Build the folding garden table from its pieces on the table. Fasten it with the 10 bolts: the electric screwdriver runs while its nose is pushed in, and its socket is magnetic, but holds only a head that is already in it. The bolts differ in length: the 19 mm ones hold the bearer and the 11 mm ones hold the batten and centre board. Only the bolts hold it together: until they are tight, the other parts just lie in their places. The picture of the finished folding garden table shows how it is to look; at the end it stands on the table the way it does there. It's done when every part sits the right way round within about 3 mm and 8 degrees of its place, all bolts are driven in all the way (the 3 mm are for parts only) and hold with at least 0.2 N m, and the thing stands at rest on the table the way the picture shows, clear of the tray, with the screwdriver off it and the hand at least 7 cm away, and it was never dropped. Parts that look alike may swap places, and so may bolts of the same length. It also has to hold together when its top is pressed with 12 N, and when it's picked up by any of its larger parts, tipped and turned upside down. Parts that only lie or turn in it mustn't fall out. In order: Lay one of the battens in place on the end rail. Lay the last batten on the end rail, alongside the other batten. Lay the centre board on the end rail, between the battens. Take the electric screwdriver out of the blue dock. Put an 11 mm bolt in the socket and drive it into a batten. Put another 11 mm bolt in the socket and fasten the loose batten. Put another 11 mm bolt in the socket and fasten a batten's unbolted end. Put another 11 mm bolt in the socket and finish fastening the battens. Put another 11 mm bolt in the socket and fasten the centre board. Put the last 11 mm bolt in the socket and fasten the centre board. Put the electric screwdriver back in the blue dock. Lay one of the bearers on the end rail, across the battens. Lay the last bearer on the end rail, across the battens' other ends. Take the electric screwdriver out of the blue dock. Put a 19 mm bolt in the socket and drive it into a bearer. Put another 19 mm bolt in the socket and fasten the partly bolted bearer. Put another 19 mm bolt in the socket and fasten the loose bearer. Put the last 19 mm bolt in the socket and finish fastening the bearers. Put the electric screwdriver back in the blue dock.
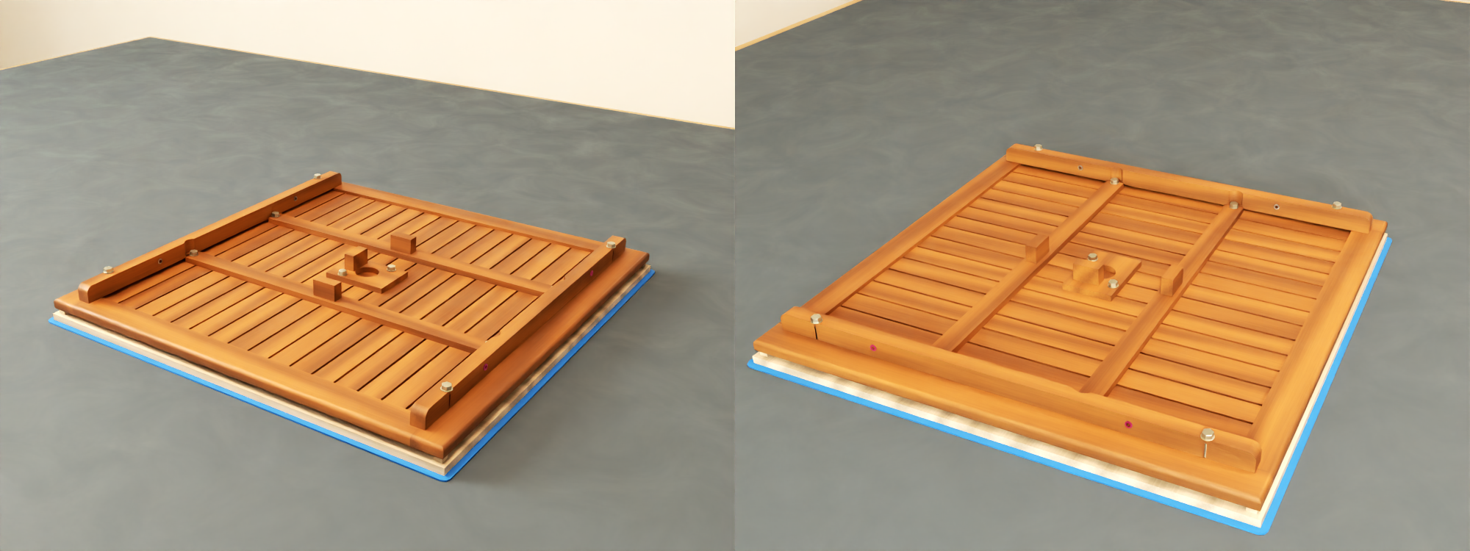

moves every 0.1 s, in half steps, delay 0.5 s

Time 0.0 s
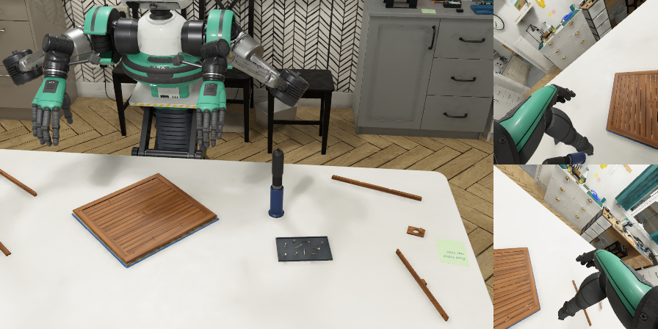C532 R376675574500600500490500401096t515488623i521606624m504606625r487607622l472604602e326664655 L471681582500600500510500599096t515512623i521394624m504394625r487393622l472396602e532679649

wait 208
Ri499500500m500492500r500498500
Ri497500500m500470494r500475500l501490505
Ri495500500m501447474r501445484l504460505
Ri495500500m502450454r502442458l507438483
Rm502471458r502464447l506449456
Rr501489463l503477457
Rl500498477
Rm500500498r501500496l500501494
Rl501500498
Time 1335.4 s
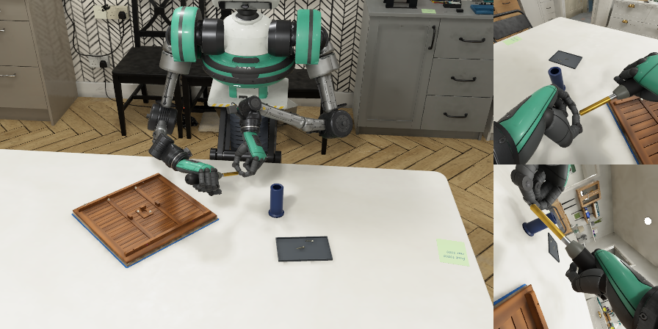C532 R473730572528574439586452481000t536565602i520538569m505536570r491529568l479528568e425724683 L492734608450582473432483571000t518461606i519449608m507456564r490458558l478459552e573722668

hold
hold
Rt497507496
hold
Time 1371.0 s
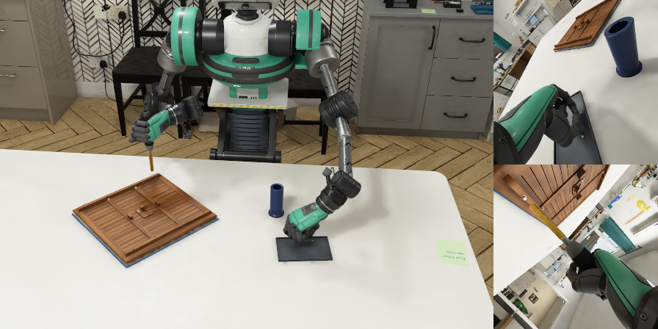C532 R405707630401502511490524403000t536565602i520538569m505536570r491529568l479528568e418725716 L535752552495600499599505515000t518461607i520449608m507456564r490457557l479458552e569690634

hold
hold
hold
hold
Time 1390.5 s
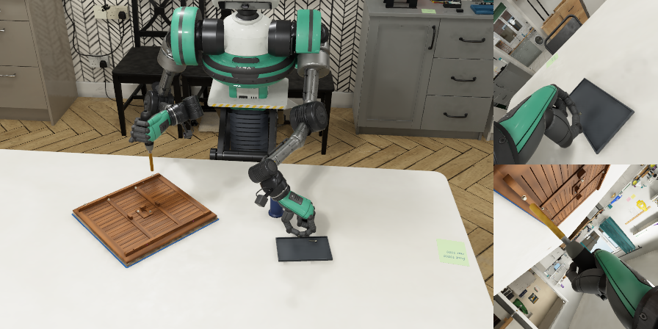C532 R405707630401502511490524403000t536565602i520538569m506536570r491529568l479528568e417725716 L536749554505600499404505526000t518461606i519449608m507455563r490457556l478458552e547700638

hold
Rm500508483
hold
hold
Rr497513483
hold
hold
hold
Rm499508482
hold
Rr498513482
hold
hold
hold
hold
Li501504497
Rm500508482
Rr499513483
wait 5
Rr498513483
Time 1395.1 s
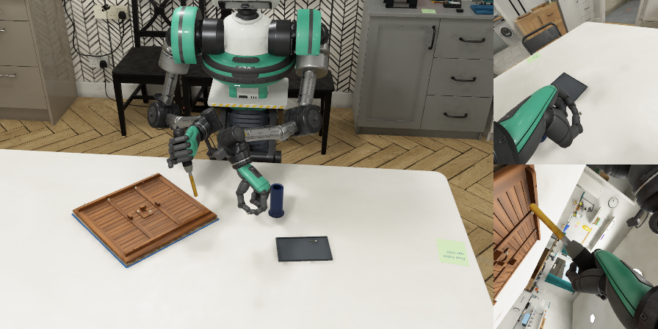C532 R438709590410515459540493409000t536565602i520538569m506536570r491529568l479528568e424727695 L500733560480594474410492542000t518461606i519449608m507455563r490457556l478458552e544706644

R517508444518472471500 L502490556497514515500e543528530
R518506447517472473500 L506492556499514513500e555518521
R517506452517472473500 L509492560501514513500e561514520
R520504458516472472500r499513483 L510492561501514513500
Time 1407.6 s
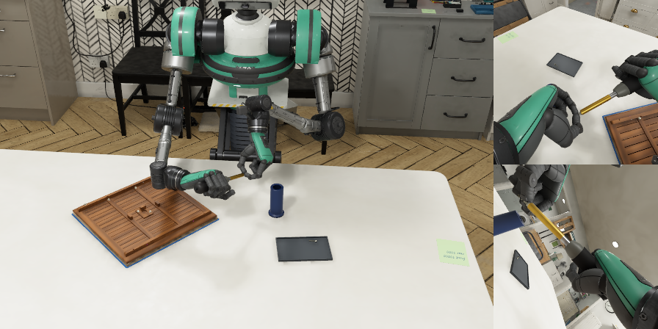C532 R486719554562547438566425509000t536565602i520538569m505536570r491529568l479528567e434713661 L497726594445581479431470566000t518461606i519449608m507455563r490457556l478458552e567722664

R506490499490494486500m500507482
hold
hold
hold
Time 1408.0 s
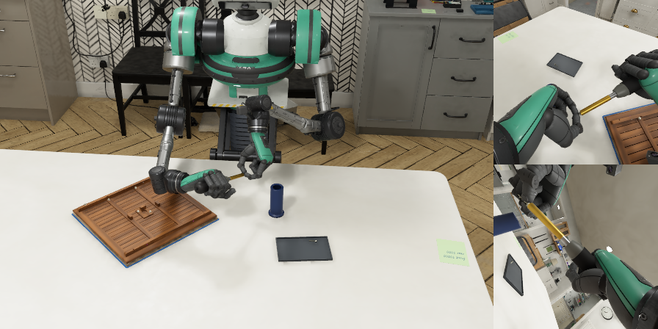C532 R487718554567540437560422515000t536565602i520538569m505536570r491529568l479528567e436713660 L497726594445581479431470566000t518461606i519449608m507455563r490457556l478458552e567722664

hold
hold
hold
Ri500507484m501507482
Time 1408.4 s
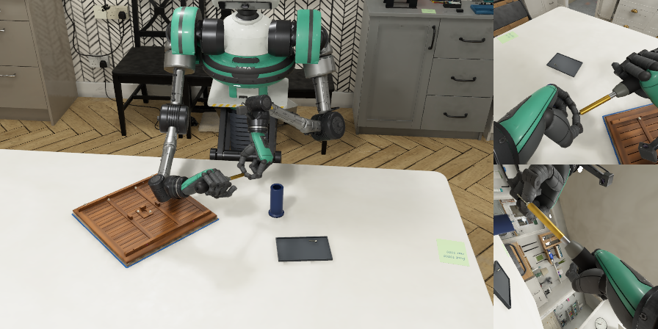C532 R488716554574526438550417524000t536565602i520538569m505536570r491529568l479528567e439710657 L497726594445581479431470566000t518461606i519449608m507455563r490457556l478458552e567722664

hold
hold
Rl499513480
hold
hold
Rm500507482
Ri501506483
Lt500497499
R499500502
R499502502506502509500l498513481
R498506503512506515500
R496506502514508519500e477516521
R496508502512508518500
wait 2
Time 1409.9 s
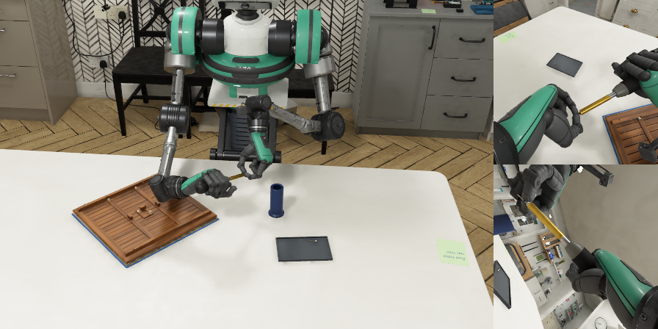C532 R488716554574526438550417524000t536565602i520538569m506536570r491529568l479528567e439710657 L497726594445581479431470566000t518461606i519449608m507455563r490457556l478458552e567722664

R502498501502500501500
hold
R499498502
R499498502i501506484
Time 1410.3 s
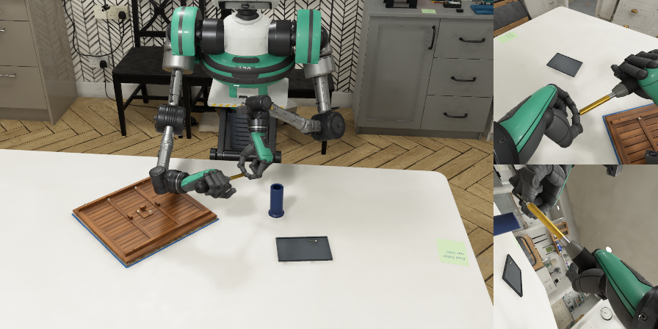C532 R487718554567539437560421515000t536565602i520538569m506536570r491529568l479528567e436713660 L497726594445581479431470566000t518461606i519449608m507455563r490457556l478458552e567722664

Rm499507482l498513481
hold
hold
hold
hold
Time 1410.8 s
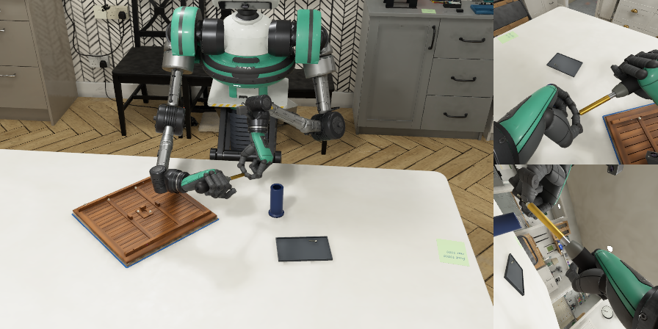C532 R487718554566541437561422514000t536565602i520538569m506536570r491529568l479528567e435713661 L497726594445581479431470566000t518461606i519449608m507455563r490457556l478458552e567722664

Rm500507482
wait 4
R500498500
R498498499
R496496495
R493494493
R494494491r499513483
R494494491m501507482
R494496494
R495496497
L500500500
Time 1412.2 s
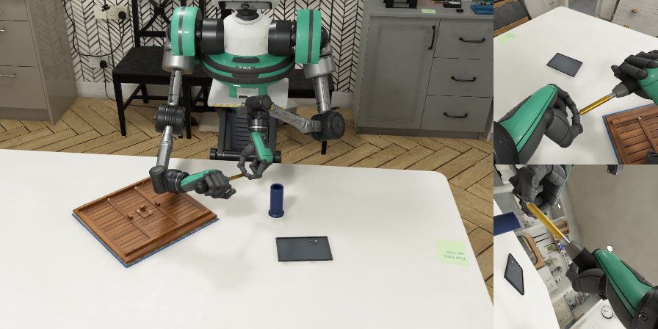C532 R487718554566541437561422514000t536565602i520538569m505536570r491529568l479528567e435713660 L497726594445581479431470566000t518461606i519449608m507455563r490457556l478458552e567722664

Rr498513483
R500498500m500507482
hold
hold
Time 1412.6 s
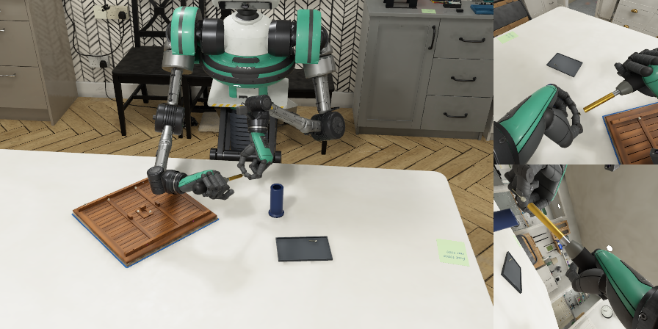C532 R485718552566540437561422514000t536565602i520538569m506536570r492529568l479528567e435711658 L497726594445581479431470566000t518461606i519449608m507455563r490457556l478458552e567722664

hold
hold
hold
hold
hold
hold
hold
Rt497508495
Rm499507482
hold
hold
hold
hold
Rm500507482
hold
hold
hold
Rr498513483
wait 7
Rm501507482
hold
hold
Rt498508495
hold
R502498504498498499500m500507482
R506498506497498493500
R508498510495496490500 Lt501497498
R508498510494496491500 L502498501
R509498508496498495500
R506498506
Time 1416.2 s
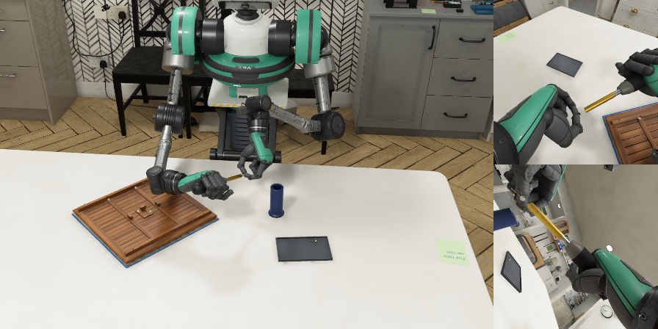C532 R485718552566541437561422514000t536565602i520538569m506536570r491529568l479528567e435711658 L497726594445581479431470566000t518461606i519449608m507455563r490457556l478458552e567722664

R502498504
R501498503
R502500504
hold
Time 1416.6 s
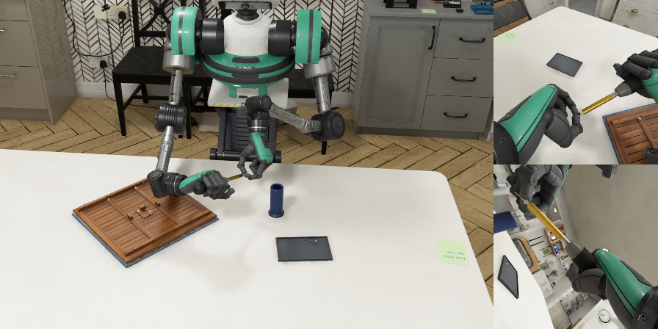C532 R486717553570534437556419518000t536565602i520538569m506536570r491529568l479528567e437711658 L497726594445581479431470566000t518462606i519449608m507455563r490457556l478458552e567722664

R501500503504500505500
R496504502508504510500
R494506501511506516500
R496508502514508519500
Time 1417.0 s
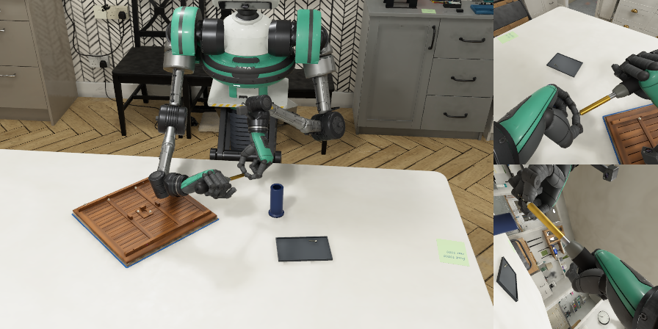C532 R487717554570533437555419519000t536565602i520538569m506536570r491529568l479528567e438712659 L497726594445581479431470566000t518462606i519449608m507455563r490457556l478458552e567722664

R494504501514508519500m499507482e468506513
R493506503514508519500e459500509
R494504501509506515500
hold
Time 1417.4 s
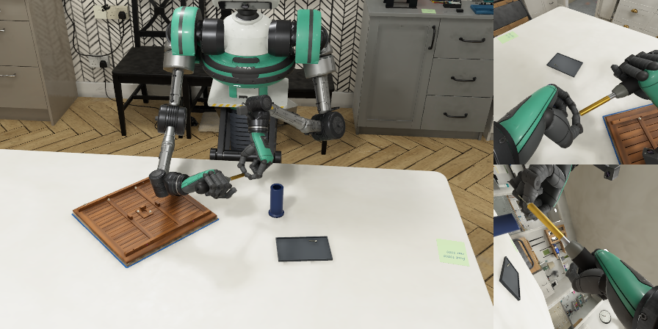C532 R487718554570535437557419518000t536565602i520538569m506536570r491529568l479528567e437713660 L497726594445581479431470566000t518462606i519449608m507455563r490457556l478458552e567722665

hold
R501498503502500501500m500507482
hold
R499498502
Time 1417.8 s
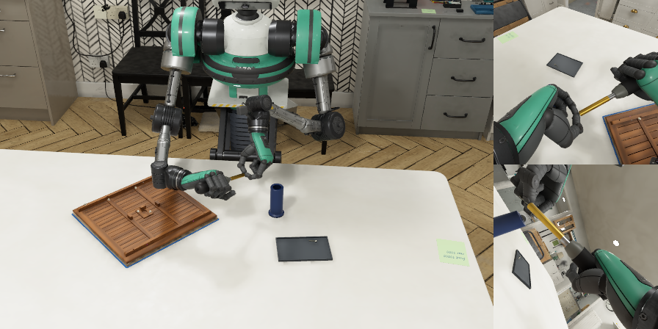C532 R486721554560550438568427506000t536565602i520538569m505536570r491529568l479528567e431714662 L497726594445581479431470566000t519462606i519449607m507455563r490457556l478458552e567722664

hold
R500498500
hold
hold
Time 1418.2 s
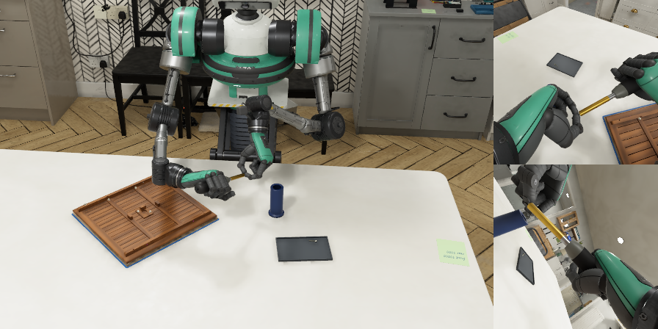C532 R486721554558553438570429504000t536565602i520538569m505536570r491529568l479528567e429713663 L497726594445581479431470566000t519462606i519449607m507455563r490457556l478458552e567722664

hold
hold
Ri502506483
hold
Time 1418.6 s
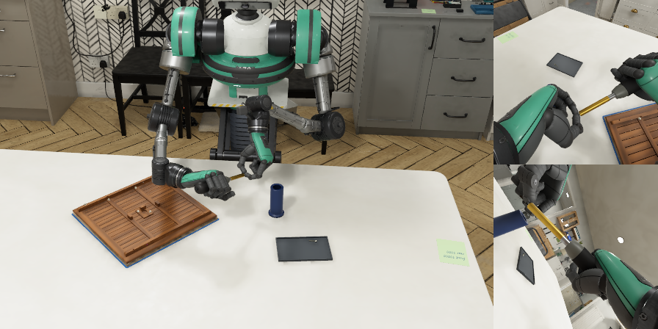C532 R485721554558554438570429504000t536565602i520538569m505536570r491529568l479528567e429713663 L497726594445581479431470566000t519462606i519449607m507455563r490457556l478458552e567722664

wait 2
Ri501507484m501507482
hold
R498498499
R497498498m500507482
R494496494
R493494493i500507485
R494492491
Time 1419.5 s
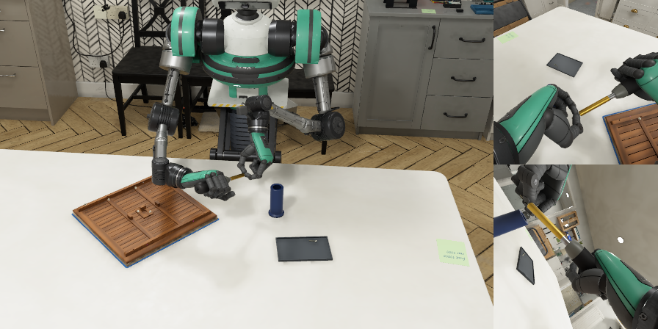C532 R485721554558553438570429504000t536565602i520537569m506536570r491529568l479528567e429713663 L497726594445581479431470566000t519462606i519449607m507455563r490457556l478458552e567722664

R495492492
R496494495
hold
Rr499513483
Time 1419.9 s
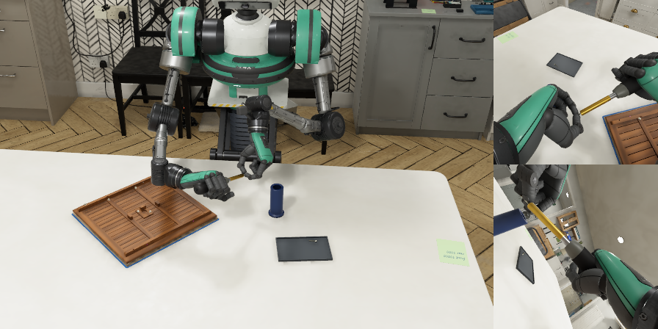C532 R485721554558554438570429504000t536565602i520537569m506536570r491529568l479528567e429713662 L497726594445581479431470566000t519462606i519449607m507455563r490457556l478458552e567722664

hold
hold
hold
Rr498513483
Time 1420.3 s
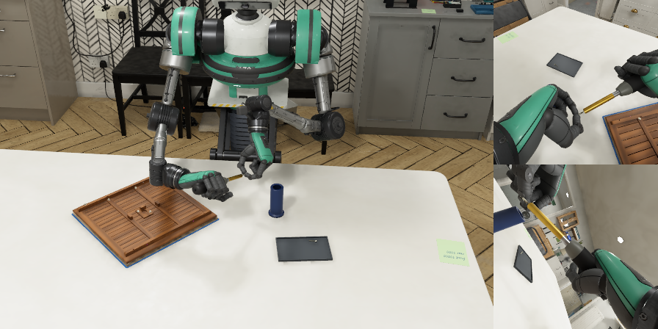C532 R484720552558553438570429504000t536565602i520537569m506536570r491529568l479528567e430712661 L497726594445581479431470566000t519462606i519449607m507455563r490457556l478458552e567722664

hold
hold
hold
Ri501508486
hold
Rm499507482
Lt499496499
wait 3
Lt500497498
Rm500507482
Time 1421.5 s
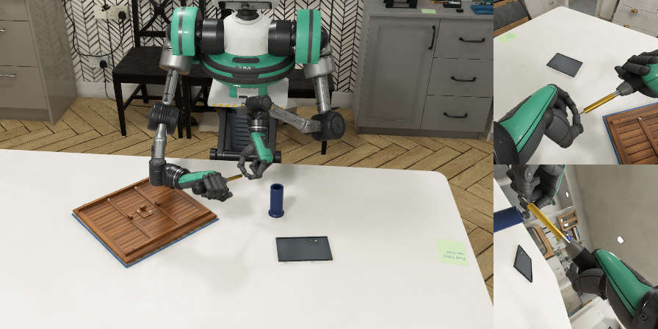C532 R484720552558553438570429504000t536565602i520538569m505536570r491529568l479528567e429712661 L497726594445581479431470566000t519462606i519449607m507455563r490457556l478458552e567722664

Ri501507485
hold
hold
hold
hold
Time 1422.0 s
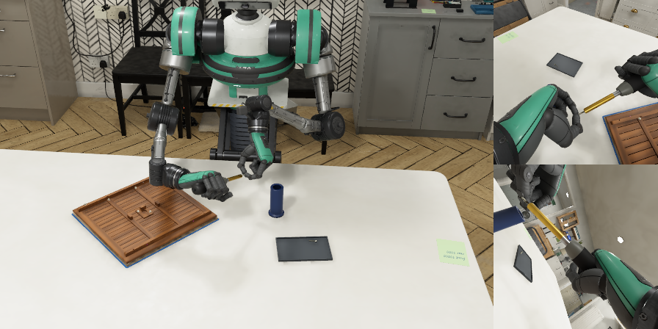C532 R484720552558553438570429504000t536565602i520538569m505536570r491529568l479528567e429712661 L497726594445581479431470566000t518461606i519449608m507455563r490457556l478458552e567722664

hold
Ri501507484
hold
hold
hold
hold
hold
Rm501507482
hold
hold
hold
hold
Rr498513483
Rm500507481
hold
Ri500506484
hold
hold
hold
hold
Ri501506483
Rm500507482
hold
hold
hold
hold
hold
hold
Rm499507482
hold
hold
Lt501496498
hold
hold
hold
Rm500507482
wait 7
Ri501506483
Rm501507481
hold
hold
Rl498513480
hold
hold
Rm500507482
hold
hold
L499500502t500497498i500503498
Lt500498499i500501499
Lt500501500i501500500
Li500499500
Lt500502500i500498500
Lt500503500i499497500
Lt500507501i499491500m500501504r500501504l500501503
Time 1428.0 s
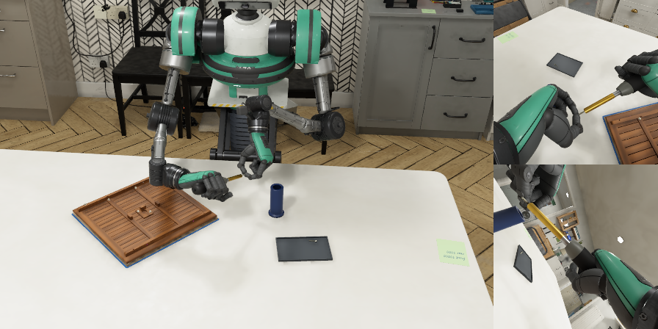C532 R484720552558553438570429504000t536565602i520538569m506536570r491529568l479528567e429712661 L497726594445581479431470566000t518462606i519449608m507455563r490457556l478458552e567722664

Rm499507482l498513481 Lt500504500i499492500m500501507
Lt499502500m500501507
Lm499500506r500502504l501502503
Lr500502504l501502503
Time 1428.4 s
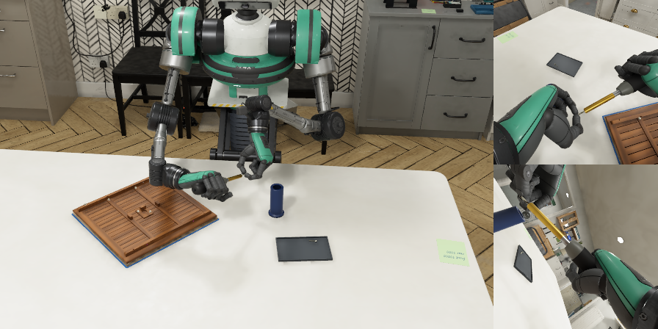C532 R484720552558553438570429504000t536565602i520538569m506536570r491529568l479528567e429712661 L497726594445581479431470566000t518463606i519447608m507455563r490457556l478458552e567722664

Ll501501503
Rm500507482 Lm500500502r500500502
R498498499 L501500503r500500502l500500502
R494496494 L502500504
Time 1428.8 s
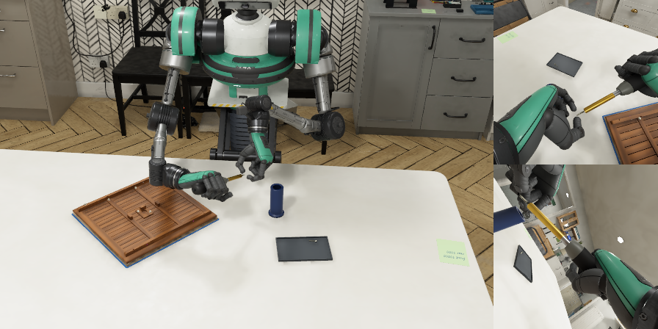C532 R484720552558553438570429504000t536565602i520538569m505536570r491529568l479528567e429712661 L497726594445581479431470566005t518468606i518439608m507457570r490458560l478459554e567722665

R488490485 L507498504500502500500
R481486478500502504500 L509496504500504500500t500499500i500501500
R478480479498504511500e481482485 L520486494503512502500e523492494
R477476488494508517500 L534472481505520503500t500496498i500504498m500500497r500499498l500499498
R481472500491510525500 L546458466509528504500r500500497l501500497
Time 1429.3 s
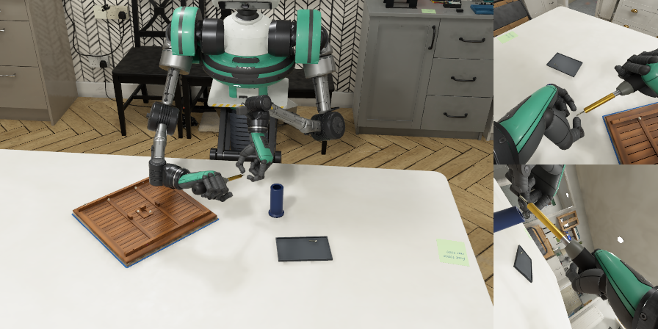C532 R484720552558554438570429504000t536565602i520538569m505536570r491529568l479528567e429712660 L497726594445581479431470566005t517467606i518439608m506457574r490460565l479461558e567722665

R486472510489514531500 L552448457511534505500t500496499m500500497r500500497l501499497
R490472515487514535500 L552446453508538505500i500502500m500500497r500500497l501499497
R491472518485514533500 L551450454506540506500t500503502i499498502m500500499r500500499l500500499
R489472517485514531500 L546456458504540505500t500503502m500500502r500499503l500500503
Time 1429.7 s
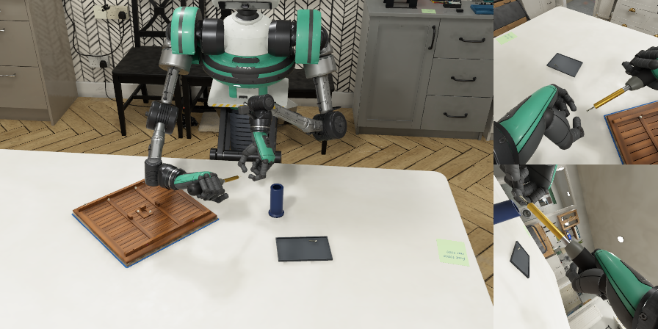C532 R481718548555554437572431504000t536565602i520538569m505536570r491529568l479528567e428709657 L499725595444581482434470568004t517467606i518439608m506457574r490460566l479461559e569721665

R489474517485514531500 L543462463502538504500t500503501m500501503
R487474516485514531500 L540466464498538503500m500500502l500500503
R487474516484514532500t498507496m501507482 L542470465496538502500m500500502r500500502
R487476516484514532500 L540476468493540503500m500499502r500501501
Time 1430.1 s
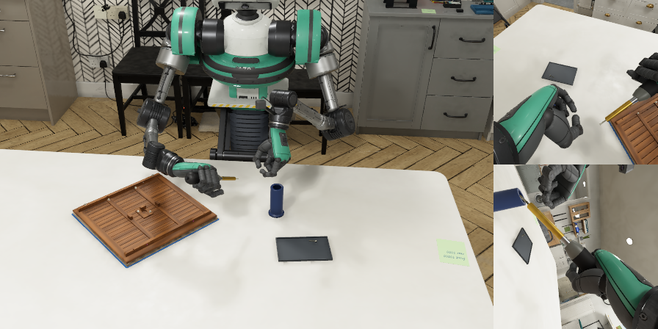C532 R477713549538558428585447502000t536565602i520538569m505536570r491529568l479528567e421709661 L508716587440580500451463579000t517463605i519443606m506457570r490460562l479460556e575716659

R487478516485514531500 L533484471493538503500
R486480517483514530500 L529494474491538499500
R485482516482516529500m500507482 L526498474488538497500
R485484519482516529500r499513484 L525506476486536496500
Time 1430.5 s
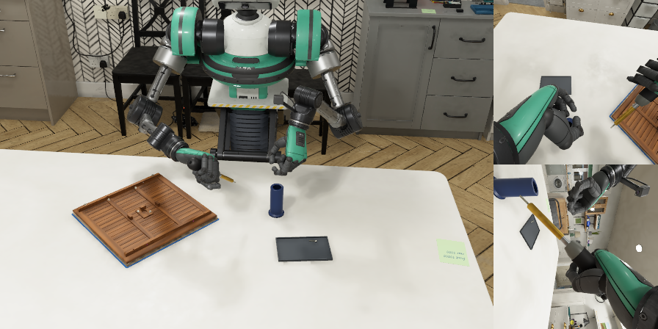C532 R474708551518556419594466498000t536565602i520538569m505536570r491529568l479528567e413708665 L517709580440578518476460589002t517466606i518440608m506457572r490459565l479460559e579710652

R484484518482516529500 L522512476486536496500
R484486518480518527500 L519520474484534495500
R485486516479518525500 L516526472482534491500
R486490517479520525500 L516534472479532489500
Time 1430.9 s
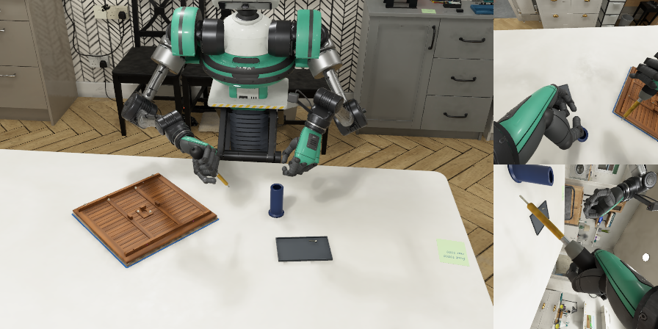C532 R470704554499547412599487491000t536565602i520538569m506536570r491529568l479528567e409708667 L524705574446578531501464593003t517466606i518440608m506457574r490460566l479461559e582704648

R484490518479520525500 L517540470477530488500
R484494518480520523500t498508495 L518550464476524485500
R482496517481520521500 L521556456473520483500
R485508512485516516500 L524564451471514479500
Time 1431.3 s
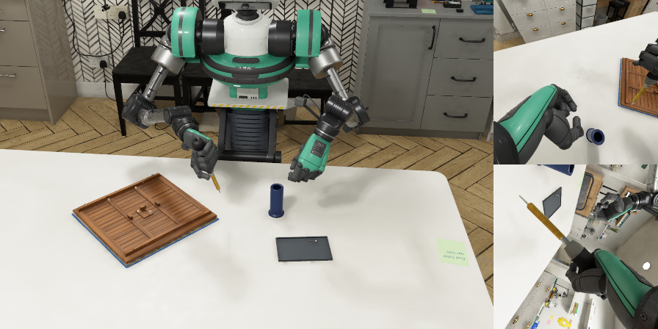C532 R466700557481531407598504481000t536565602i520538569m506536570r492530568l479528567e409710671 L529708569457583536524473593003t517466606i518440608m506457574r490460566l479461559e582701645

R489520510490510512500r498513483 L526568448470508476500
R497528505494506506500 L526568445470502476500
R501528503i501507484m499507482 L526566445470496476500
R500520500t497508495 L522556455475494479500
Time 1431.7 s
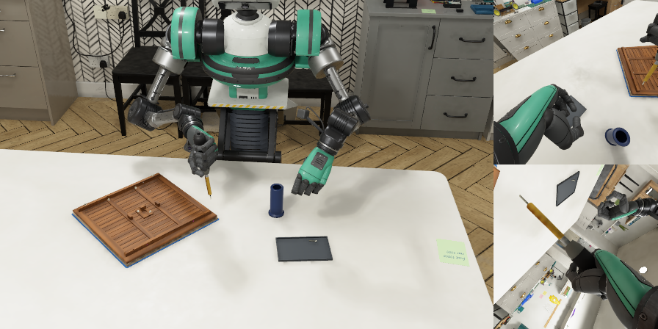C532 R462698561465513407593516467000t536565602i520538569m506536570r492530568l479528567e412716676 L533716563472591530542483589003t517466606i518440608m506457574r490460566l479461559e582699644

R500510500 L516542468482496484500
L506522483489498491500
Rm500507482 L502508494
Ri500507485
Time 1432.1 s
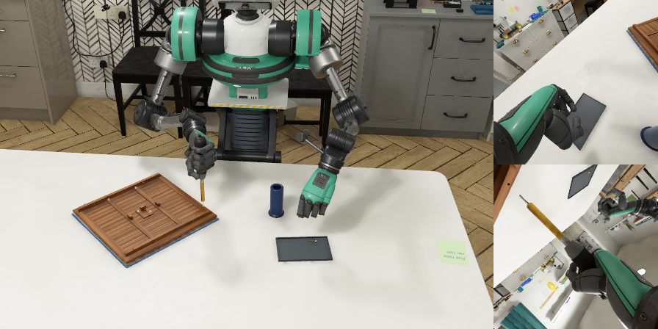C532 R460700563457502410588521458000t536565602i520537568m506536570r491530568l479528567e416720681 L538728553486598516547492588003t517466606i518440608m506457574r490460566l479461559e581699643

hold
hold
hold
hold
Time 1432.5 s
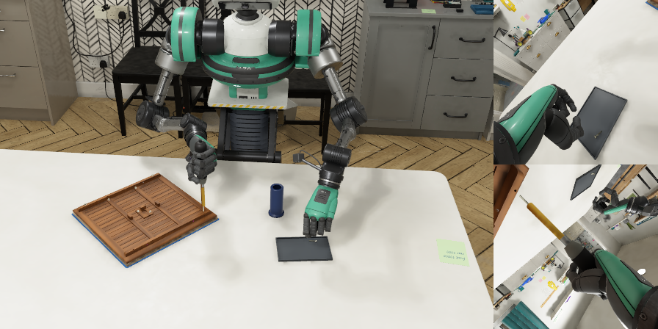C532 R460704562456501410588520457000t536565602i520537569m505536570r491530568l479528567e417721683 L543739544499600501544499590003t517466606i518440608m506457574r490460566l479461559e579701644

hold
hold
Rr498513483
hold
hold
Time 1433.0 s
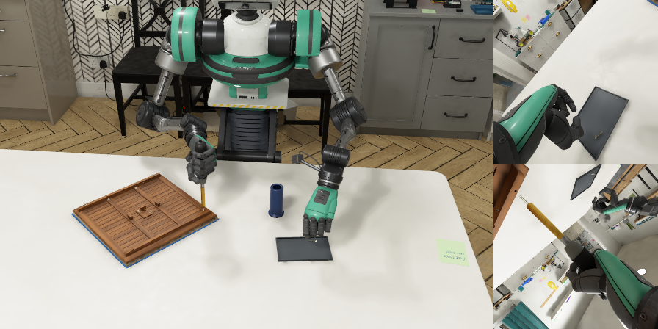C532 R460704563456501410588521457000t536565602i520537569m505536570r491530568l479528567e417721683 L543739544500600501544500590003t517466606i518440608m506457574r490460566l479461559e579701644

hold
Ri501508486
hold
hold
Rl499513481
hold
hold
Rt498508495m501507482l498513481
hold
hold
hold
Rm500507482
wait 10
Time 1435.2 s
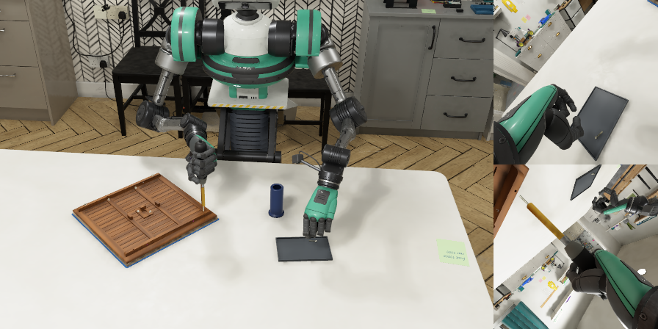C532 R460704563456501410588521457000t536565602i520538569m506536570r491530568l479528567e417721683 L543739544500600501544500590003t517466606i518440608m506457574r490460566l479461559e579701644

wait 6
Rm499507482
Rl497513481
hold
Ri501508487
Rm500507482
Rr498512482l498513481
Ri501507486
hold
hold
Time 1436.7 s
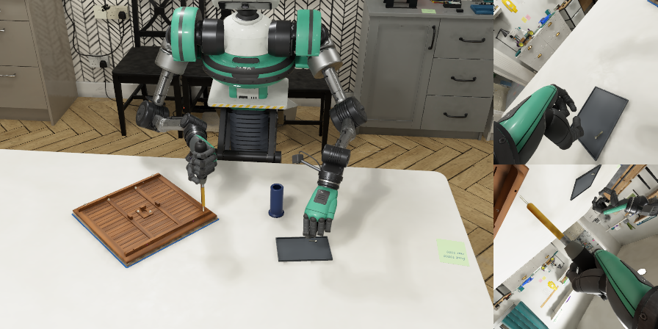C532 R460704563456501410588521457000t536565602i520538569m505536570r491530568l479528567e417721683 L543739544500600501544500590003t517466606i518440608m506457574r490460566l479461559e579701644

Rl498513481
hold
Ri501507485l499513481
Lt500501500i500499500
L502502501500502500500
R501500503l498513481 L502508504500504500500
